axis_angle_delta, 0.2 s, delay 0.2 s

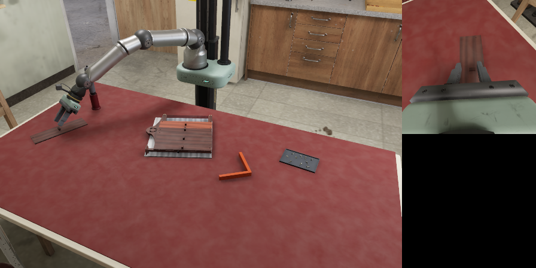R 846 -337 814, 66 -30 -69, -41 -91 0, 37. Base. Camera 1685 772 1616, -74 -33 -58, -41 91 0

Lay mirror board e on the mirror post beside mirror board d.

position: 0.2 -0.9 -1.8; rotation: -0.36 -0.49 -0.79 1.3; gripper: 4.1
